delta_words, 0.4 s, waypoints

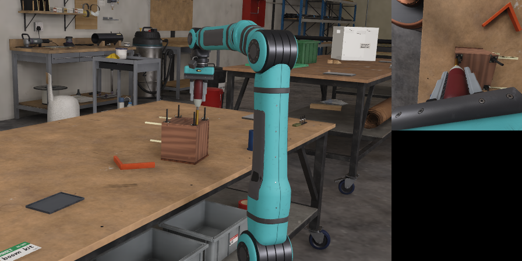R 19 296 1965, -1 100 -3, -100 -1 9, 35. Base. Camera 555, 1 21 98, 100 -3 0

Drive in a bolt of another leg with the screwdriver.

R right 8 down 3 away 19 tipnear 9 tipleft 3 close 35 B500500500
